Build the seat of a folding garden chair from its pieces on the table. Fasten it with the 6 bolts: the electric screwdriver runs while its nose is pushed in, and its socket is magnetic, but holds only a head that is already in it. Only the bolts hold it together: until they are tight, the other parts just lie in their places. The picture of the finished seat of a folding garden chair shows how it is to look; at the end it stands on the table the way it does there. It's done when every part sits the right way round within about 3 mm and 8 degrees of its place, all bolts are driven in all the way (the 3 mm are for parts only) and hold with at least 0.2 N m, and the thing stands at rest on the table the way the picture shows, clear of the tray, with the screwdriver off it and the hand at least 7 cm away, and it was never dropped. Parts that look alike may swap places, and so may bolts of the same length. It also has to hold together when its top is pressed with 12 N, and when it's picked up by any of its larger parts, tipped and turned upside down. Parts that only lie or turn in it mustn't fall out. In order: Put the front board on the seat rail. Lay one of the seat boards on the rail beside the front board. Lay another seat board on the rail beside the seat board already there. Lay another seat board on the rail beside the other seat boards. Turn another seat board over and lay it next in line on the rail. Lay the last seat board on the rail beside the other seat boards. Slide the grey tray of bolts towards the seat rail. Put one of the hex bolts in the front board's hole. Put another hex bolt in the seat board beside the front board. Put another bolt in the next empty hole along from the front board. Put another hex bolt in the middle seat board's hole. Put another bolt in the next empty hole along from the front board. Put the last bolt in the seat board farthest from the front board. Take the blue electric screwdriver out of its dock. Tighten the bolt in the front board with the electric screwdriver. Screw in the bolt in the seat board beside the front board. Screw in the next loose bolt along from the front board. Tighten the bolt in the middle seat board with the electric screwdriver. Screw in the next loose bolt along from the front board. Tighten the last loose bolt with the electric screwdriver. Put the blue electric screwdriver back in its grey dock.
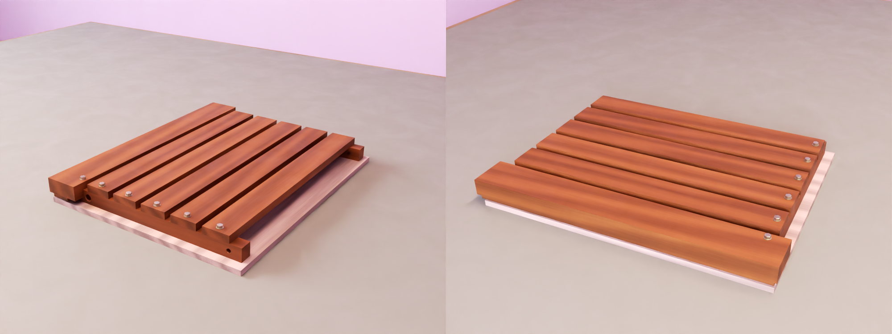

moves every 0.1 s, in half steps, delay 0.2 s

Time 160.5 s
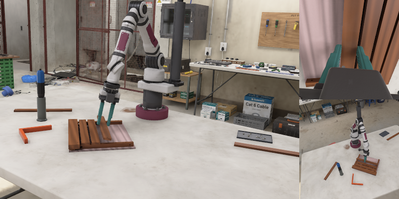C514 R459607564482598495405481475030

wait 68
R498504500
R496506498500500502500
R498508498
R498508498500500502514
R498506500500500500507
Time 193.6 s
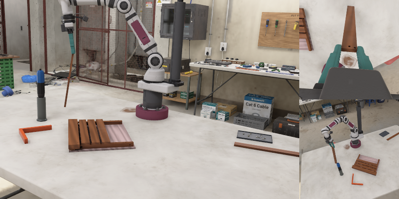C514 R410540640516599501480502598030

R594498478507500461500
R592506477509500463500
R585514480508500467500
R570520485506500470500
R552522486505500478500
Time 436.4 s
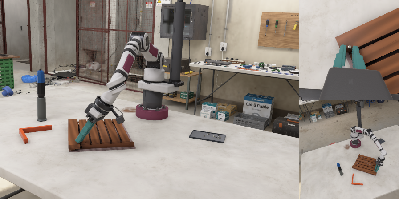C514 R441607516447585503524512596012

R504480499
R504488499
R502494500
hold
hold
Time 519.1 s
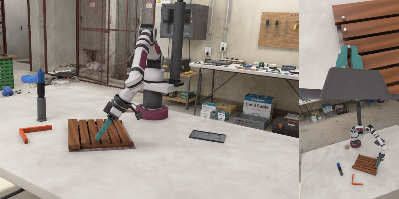C514 R458606520447585503500497600006

hold
R500502500
R500504502
R498506502
R498504502
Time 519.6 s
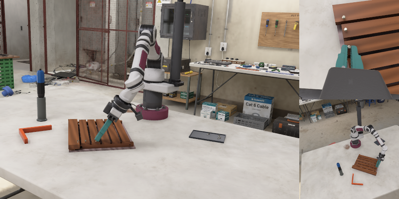C514 R458607520447585502500497600006

R500502500
hold
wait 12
R500500500500500500515
R500500500500500500506
hold
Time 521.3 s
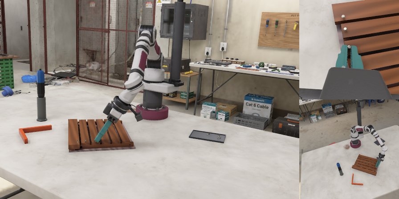C514 R457608520447585502500497600006

hold
hold
R500498500
R502496500
R504490500
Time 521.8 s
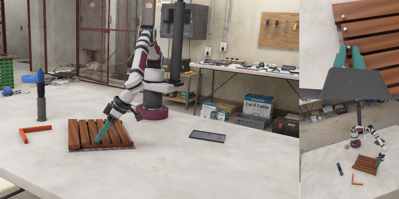C514 R457608520447585502500497600012

R506482499
R506480499
R504484499
R504490499
hold
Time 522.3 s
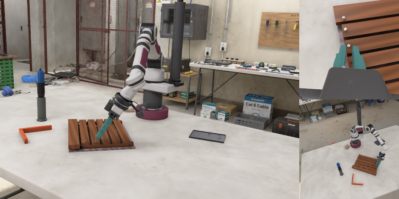C514 R459604520447585502500497600012

R500498500
hold
hold
hold
hold
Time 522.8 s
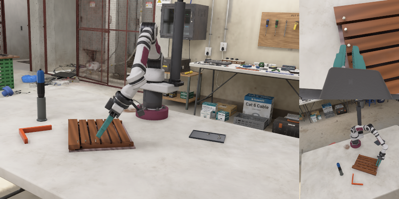C514 R459603520447585502500497600012

hold
hold
hold
hold
hold
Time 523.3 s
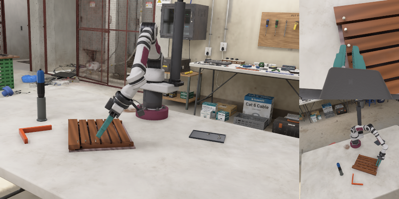C514 R459603520447585502500497600012

hold
hold
hold
hold
hold
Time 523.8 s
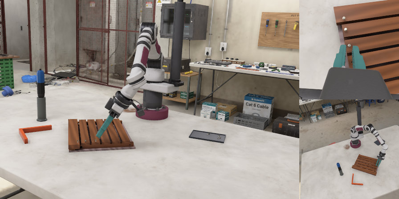C514 R459603520447585502500497600012

hold
hold
hold
hold
hold
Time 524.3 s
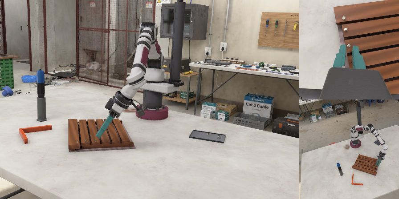C514 R459603520447585502500497600012

hold
hold
hold
hold
hold
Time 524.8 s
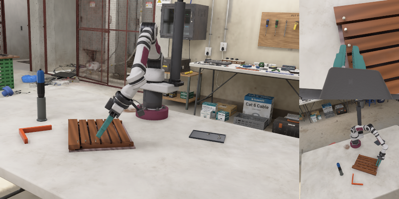C514 R459603520447585502500497600012

hold
hold
hold
hold
hold
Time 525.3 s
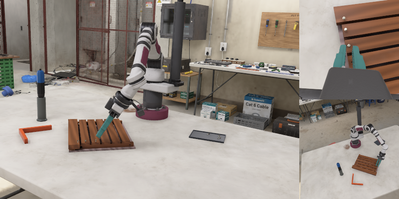C514 R459603520447585502500497600012

hold
hold
hold
hold
hold
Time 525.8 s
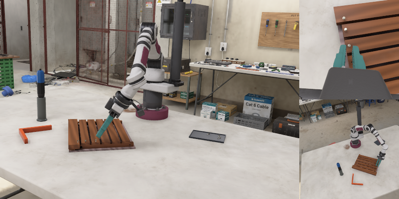C514 R459603520447585502500497600012

hold
hold
hold
hold
hold
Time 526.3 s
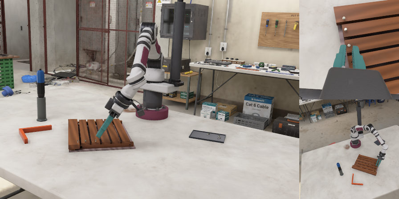C514 R459603520447585502500497600012

hold
hold
hold
hold
hold
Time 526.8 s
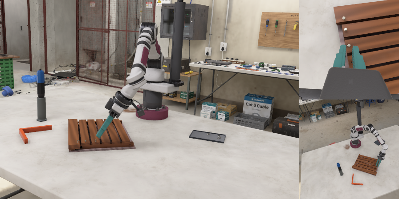C514 R459603520447585502500497600012

hold
hold
hold
hold
hold
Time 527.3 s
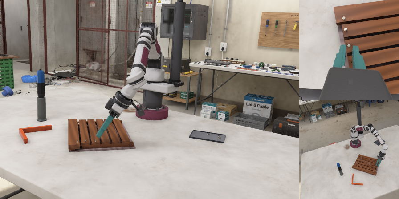C514 R459603520447585502500497600012

hold
hold
hold
hold
hold
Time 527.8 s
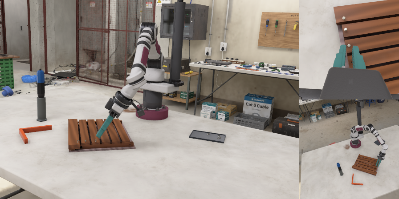C514 R459603520447585502500497600012

hold
hold
hold
hold
hold
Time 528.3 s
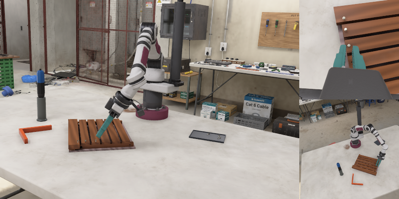C514 R459603520447585502500497600012

hold
hold
hold
hold
hold
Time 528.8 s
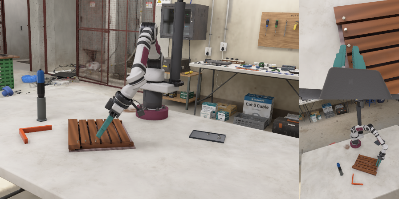C514 R459603520447585502500497600012

hold
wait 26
R502494500500498500500
R504486502502496500503
R516478502506490501500
R530474502512480500500
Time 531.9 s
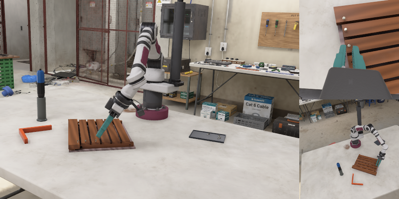C514 R459602520447585502500497600012

R546476506518468500496
R559480511522460501500
R565486514526456501500
R566490516528454503500
R567494514528452503500
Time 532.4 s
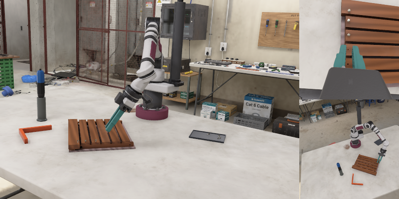C514 R469597522446584500477485596011

R567496514528452502500
R565496514528454503500
R564494516528454503500
R564494520528454503500
R562496522528454503500
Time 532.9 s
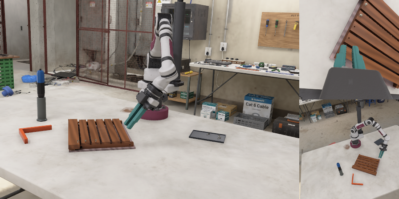C514 R488595526443582497441462571011

R562500520528456505500
R562502520528456505500
R564502520528454505500
R563500524529454508500
R563500528529454508500
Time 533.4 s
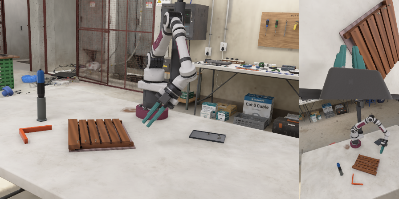C514 R505595533441581493421445529011

R561502530529456508500
R561504530527456509500
R561504528527456509500
R559504530529456510500
R559506532529456510500
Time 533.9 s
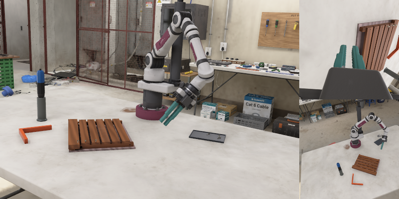C514 R522595541438578487425437480011

R559508532529456512500
R557508531529456512500
R555508531529456512500
R554510533529456514500
R554512535529456514500
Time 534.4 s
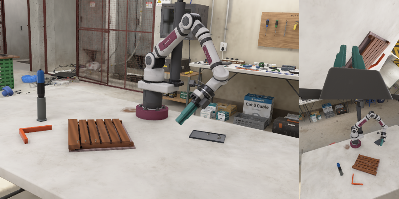C514 R537597550436575481450441437011

R556510535529456514500
R554512535528458516500
R552514535528458516500
R548514534528458518500
R548514534526458517500
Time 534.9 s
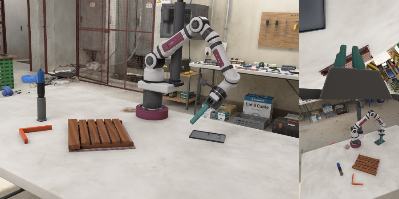C514 R551599561435571473490457410011

R550516537526458517500
R550518538528458520500
R548522538526460519500
R542528536524462517500
R533532528518470514500
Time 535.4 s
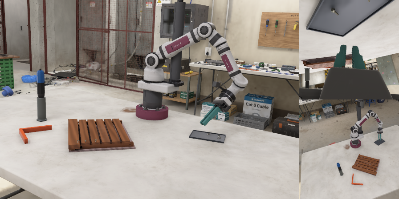C514 R564602571435567464533482407011

R522534521513480510500
R511528511507490505500
R503520504
hold
R500502500500500498500
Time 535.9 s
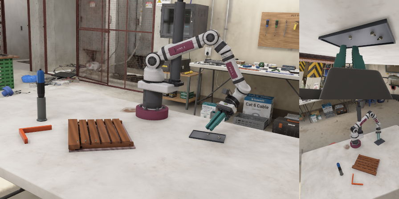C514 R571610578436564458555501417011

hold
hold
hold
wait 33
R500502500500498500500
R500504500500494500500
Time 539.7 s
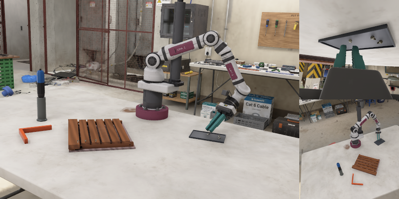C514 R571611578436565458556501417011

R500506498500492500500
R498508498500490500500
R498510498500490500500
R500510500
R500508500
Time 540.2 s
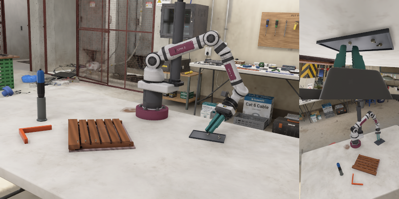C514 R571613577439565454561501421011

R502506500
hold
hold
R500500500500500500489
hold
hold
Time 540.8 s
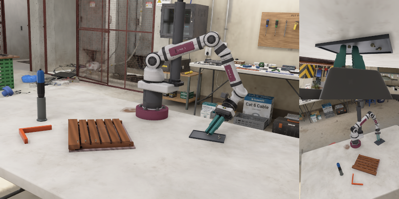C514 R571614577440565453562501421011

hold
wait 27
R500498500
R498492500
R496482498502502498500
R487472488505506495500
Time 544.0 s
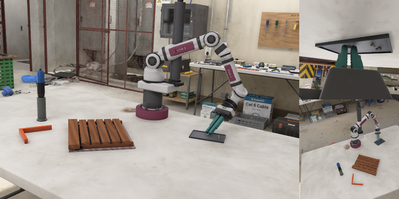C514 R571614577440565453562501421006

R474464479507512491500
R458464464510518483500
R443468453513526477500
R430472449516530472500
R424476450516530470500
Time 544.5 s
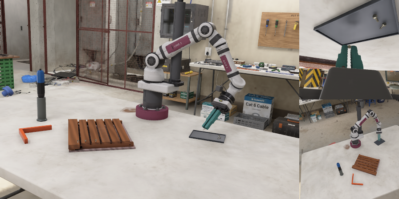C514 R564606571443574464553501415006

R422480448512532469500
R422484448510532469500
R420484450510530469500
R417482451508530469500
R415484453506532469500
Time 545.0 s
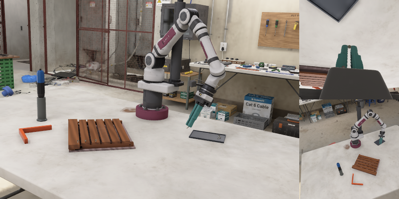C514 R544600557461592490527501404006

R413488453504530468500
R411492455502530468500
R411496455500530468500
R409498456498530468500
R404500460498530469500
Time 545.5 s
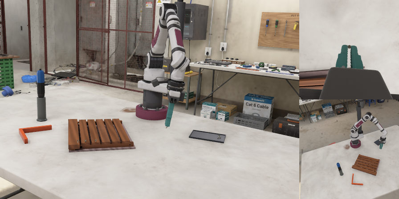C514 R521597545490600502499502400006

R404502464496530469500
R403504468494530469500
R403502470492530469500
R403502472490530468500
R403504474490530470500
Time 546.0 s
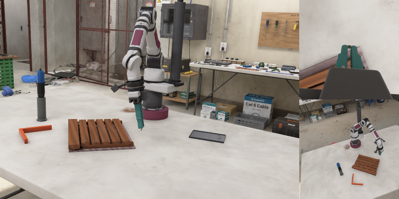C514 R496597535521598498473504404006

R404508476487530472500
R410514479487528474500
R421520484489522478500
R447524487492516485500
R471526490495510491500
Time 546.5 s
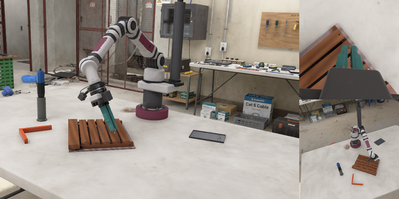C514 R472599529544588481450507414006

R489522493
R497514496
hold
hold
hold
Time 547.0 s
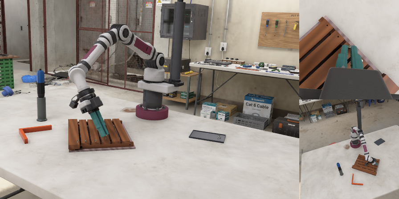C514 R466604527548585476446507416006

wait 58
R500502500500502500500
R500504502502504498500
R500504502504508499500
R498504502504508497500
R498504502502506498500
R498504500502504498500
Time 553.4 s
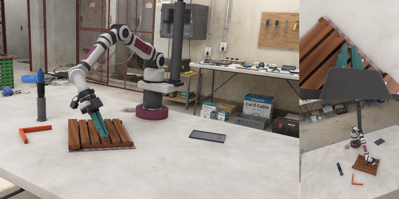C514 R466605527547585476443509418006

hold
R500500500500500500500
hold
hold
hold
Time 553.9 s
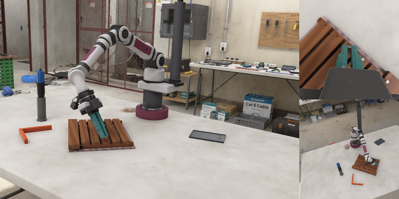C514 R466605527548584476441511420006

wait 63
R502500498
R502502498
R502506498
R500508500
R500508500
R500508500
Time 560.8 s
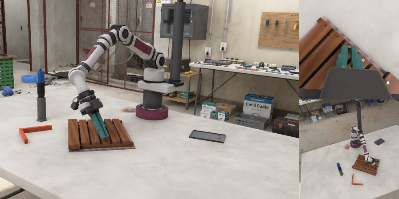C514 R466606527548584476441511420006

hold
hold
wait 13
R500500500500500500515
R500500500500500500506
hold
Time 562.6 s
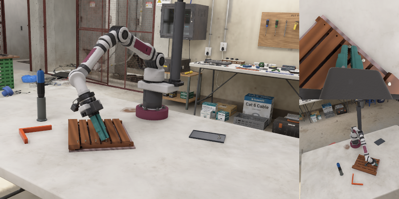C514 R466607527548584476441511420006

hold
hold
hold
R500498500
R498488500
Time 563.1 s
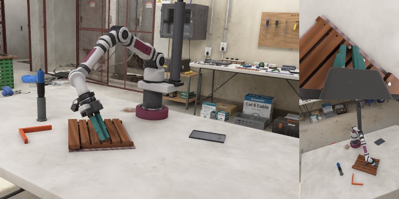C514 R466607527548584476441511420012

R496476503
R494474503
R496480503
R498488504
hold
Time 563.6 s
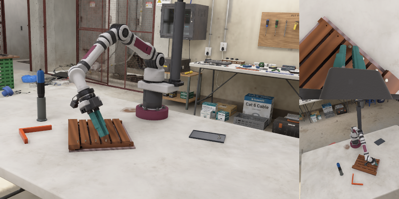C514 R465603527548584476440511420012

hold
hold
hold
hold
hold
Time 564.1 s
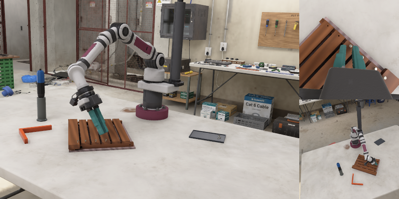C514 R465602528548584476441511420012

hold
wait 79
R500496500
R502492502
R509486505500496504503
R525478511501488510500
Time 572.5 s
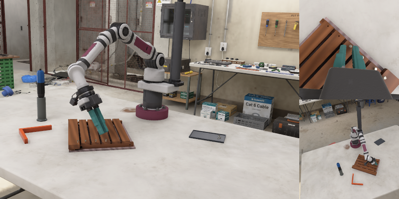C514 R465601528548584476441511420012

R546476520500480518500
R565480528499472526500
R578486536498466530496
R588490541498462532500
R592492542498460534500
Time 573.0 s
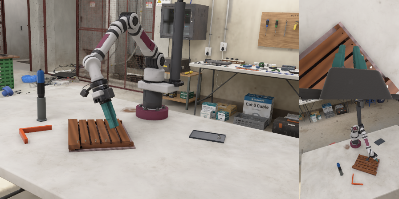C514 R476596533537591481454501411015

R592494540498460534500
R590496538496460532500
R588496537494462531500
R584498537494462531500
R577500532494464530500
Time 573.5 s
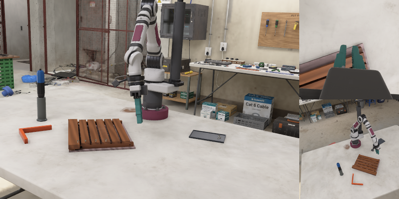C514 R499595544512598486490487401011

R569502529495468526500
R563504524493470523500
R558504519493472521500
R556506521494474519500
R556506521494474519500
